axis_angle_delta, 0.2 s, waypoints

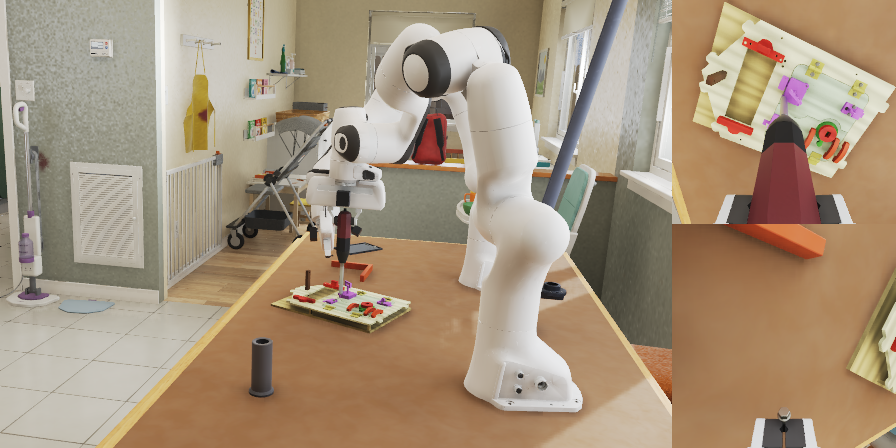R 530 -310 66, -18 50 -85, -11 85 52, 2. L 444 -31 235, 1 -2 -100, -100 0 -1, 34. Camera 208 1623 590, 15 -96 -22, -99 -16 4

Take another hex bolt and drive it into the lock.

right position: 0.2 3.6 0.2; rotation: 0.06 0.61 -0.79 15.2; gripper: 0.0
left position: -0.1 0.0 -0.2; rotation: 0.58 0.82 -0.04 0.5; gripper: 0.0
